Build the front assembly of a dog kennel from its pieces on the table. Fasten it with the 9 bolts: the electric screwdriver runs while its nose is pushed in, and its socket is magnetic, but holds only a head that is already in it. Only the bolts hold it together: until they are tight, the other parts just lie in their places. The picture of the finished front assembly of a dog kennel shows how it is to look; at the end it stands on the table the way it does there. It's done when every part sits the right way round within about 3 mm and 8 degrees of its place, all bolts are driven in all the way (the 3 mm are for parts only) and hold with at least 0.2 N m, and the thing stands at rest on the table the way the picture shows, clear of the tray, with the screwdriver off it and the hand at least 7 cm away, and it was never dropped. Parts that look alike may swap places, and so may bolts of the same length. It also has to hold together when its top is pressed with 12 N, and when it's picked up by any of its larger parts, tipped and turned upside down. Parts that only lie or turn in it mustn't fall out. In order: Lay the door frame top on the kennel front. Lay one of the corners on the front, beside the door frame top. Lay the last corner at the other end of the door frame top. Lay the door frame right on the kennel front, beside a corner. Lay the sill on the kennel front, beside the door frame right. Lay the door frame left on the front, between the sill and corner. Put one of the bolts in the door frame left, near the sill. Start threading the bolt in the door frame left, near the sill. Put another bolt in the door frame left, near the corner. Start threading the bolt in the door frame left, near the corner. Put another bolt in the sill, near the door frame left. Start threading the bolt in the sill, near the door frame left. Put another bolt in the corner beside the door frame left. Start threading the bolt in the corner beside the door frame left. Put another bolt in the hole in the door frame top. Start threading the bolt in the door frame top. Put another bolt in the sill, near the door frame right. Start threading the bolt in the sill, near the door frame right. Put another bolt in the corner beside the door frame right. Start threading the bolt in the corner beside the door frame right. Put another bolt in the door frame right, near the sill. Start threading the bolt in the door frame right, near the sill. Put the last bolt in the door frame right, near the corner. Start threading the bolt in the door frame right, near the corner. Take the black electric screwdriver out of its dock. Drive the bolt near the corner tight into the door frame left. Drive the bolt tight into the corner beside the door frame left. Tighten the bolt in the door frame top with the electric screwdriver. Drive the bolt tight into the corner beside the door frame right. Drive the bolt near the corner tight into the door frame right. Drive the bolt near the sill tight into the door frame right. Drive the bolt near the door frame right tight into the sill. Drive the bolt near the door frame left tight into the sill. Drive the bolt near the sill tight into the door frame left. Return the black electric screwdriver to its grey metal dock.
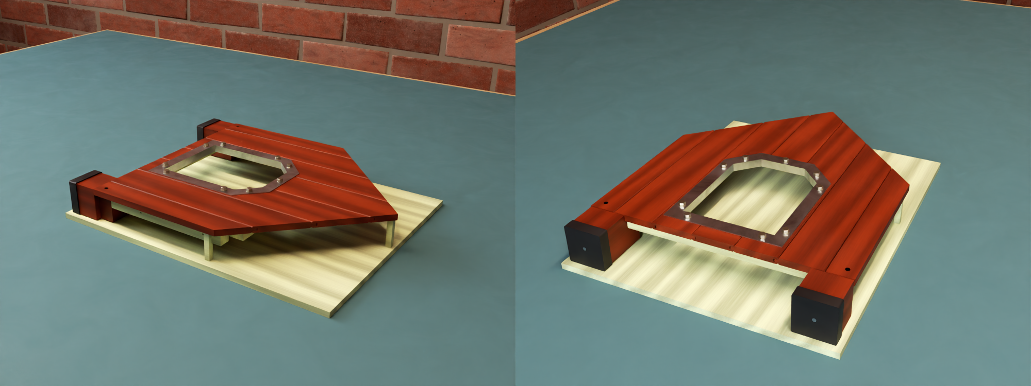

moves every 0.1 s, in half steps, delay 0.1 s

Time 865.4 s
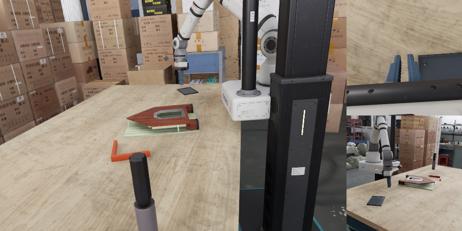C520 R509586618495599489459508591011e556466572

R535504562505430511500
R532518553503440509500
R527534542502452508500
R518546527502468504500
R511552512503482502500
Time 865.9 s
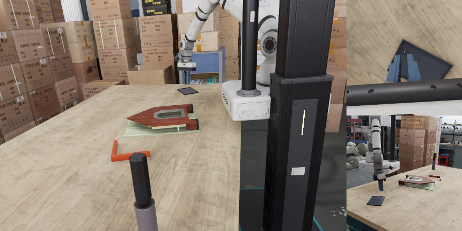C520 R516593631493599488421502561011e560473581

R503548502
R500540500
R498524499
hold
hold
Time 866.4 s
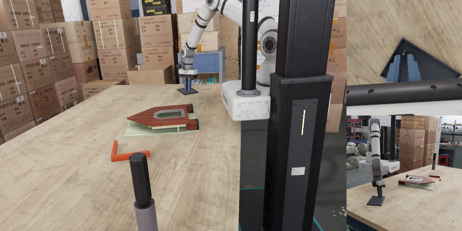C520 R516601631493599489419501558011e558478583

hold
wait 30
R502502501499498502500
R503504502
R503508502500498500500
R502508501
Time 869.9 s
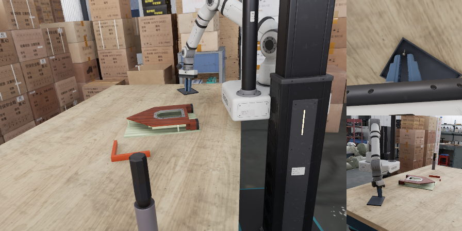C520 R517602631492599488418500558011e558478584

R500508500
R500506500
R500506500
R500506500
R500506500
